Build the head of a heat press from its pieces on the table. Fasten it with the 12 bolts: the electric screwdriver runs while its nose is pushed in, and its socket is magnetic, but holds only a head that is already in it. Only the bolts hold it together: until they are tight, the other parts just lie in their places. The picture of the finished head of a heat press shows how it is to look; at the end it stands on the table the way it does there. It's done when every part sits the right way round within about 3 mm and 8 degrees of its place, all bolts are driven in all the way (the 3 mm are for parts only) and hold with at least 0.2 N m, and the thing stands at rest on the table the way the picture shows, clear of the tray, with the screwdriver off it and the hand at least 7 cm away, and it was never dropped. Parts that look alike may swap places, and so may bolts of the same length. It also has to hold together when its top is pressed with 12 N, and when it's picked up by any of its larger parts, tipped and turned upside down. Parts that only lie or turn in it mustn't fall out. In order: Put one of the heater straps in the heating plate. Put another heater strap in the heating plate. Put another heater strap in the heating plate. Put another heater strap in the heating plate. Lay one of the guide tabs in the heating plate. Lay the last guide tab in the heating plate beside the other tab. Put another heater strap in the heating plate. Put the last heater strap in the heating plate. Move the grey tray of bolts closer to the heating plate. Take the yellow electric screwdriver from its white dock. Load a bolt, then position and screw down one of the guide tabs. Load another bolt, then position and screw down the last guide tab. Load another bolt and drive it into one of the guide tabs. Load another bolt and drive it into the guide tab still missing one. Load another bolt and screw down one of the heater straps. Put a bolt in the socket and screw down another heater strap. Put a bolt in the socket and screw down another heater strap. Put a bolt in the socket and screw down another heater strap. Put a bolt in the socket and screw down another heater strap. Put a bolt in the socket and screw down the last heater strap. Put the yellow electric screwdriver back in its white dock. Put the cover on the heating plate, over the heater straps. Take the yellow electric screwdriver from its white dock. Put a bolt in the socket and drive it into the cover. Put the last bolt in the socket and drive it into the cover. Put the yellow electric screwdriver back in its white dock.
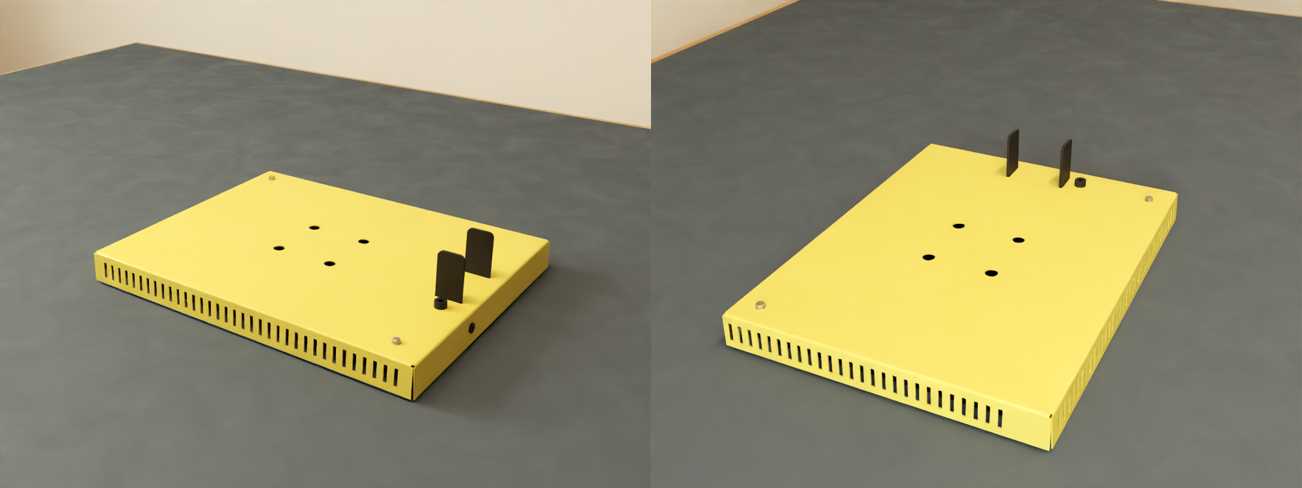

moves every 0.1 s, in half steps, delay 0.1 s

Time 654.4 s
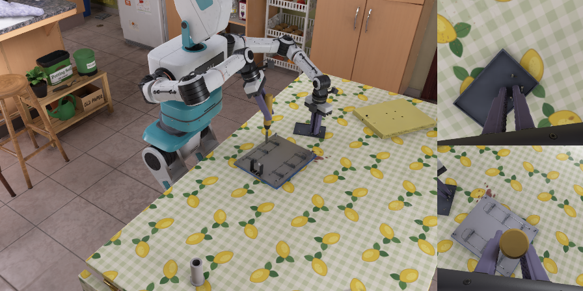C537 R547725589541591488471501404031e477662535 L609787647500600500557500418012e576705713

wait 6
L500500500500500500488
hold
hold
hold
hold
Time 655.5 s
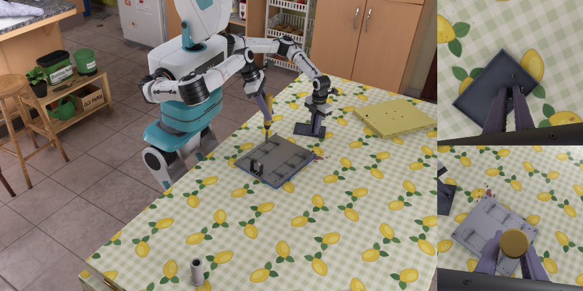C537 R547725589541591488471501404031e477662535 L609787647500600500557500418006e576705713

hold
L499498502
L502488505e500488504
L508480512
L515486524
